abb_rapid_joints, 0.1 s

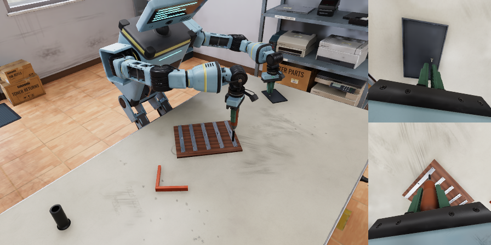R joints 126 9 -96 55 98 -89 31, 640 -74 157, 0 1 -100, 25 -97 -1, 31. L joints 92 58 -64 80 75 -89 160, 555 449 31, 0 0 -100, -63 -77 0, 8. Torso joints 361. Base. Camera 1162 -928 851, -57 58 -59, 74 67 -5
T_ROB_R: MoveAbsJ [126.5,8.9,-95.8,54.7,97.9,-89.4,31.1], vmax, fine, tool0;
T_ROB_R: g_MoveTo 30.6;
T_ROB_L: MoveAbsJ [92.3,58.2,-63.9,80.3,75.3,-88.9,159.6], vmax, fine, tool0;
T_ROB_L: g_MoveTo 7.6;
Set_torso [360.8];
Set_base [0.0,0.0,0.0];

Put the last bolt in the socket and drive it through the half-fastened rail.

T_ROB_R: MoveAbsJ [127.2,8.9,-95.5,54.8,98.2,-90.1,31.1], vmax, fine, tool0;
T_ROB_R: g_MoveTo 0.0;
T_ROB_L: MoveAbsJ [93.0,58.5,-63.8,80.9,75.5,-89.5,159.8], vmax, fine, tool0;
T_ROB_L: g_MoveTo 8.8;
Set_torso [354.3];
